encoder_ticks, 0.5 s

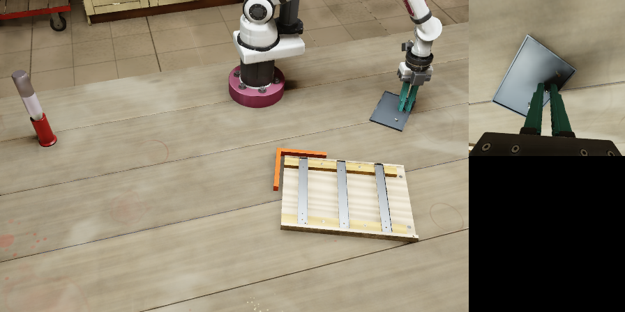R joints -65 49 95 -21 41 78, 205 390 776, 10 -2 -99, 26 96 0, 10. Camera 1045 -352 1668, -65 18 -74, 26 97 0
1303,2602,3130,1812,2519,2940,10

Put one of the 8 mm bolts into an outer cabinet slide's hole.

1303,2605,3130,1813,2515,2941,3
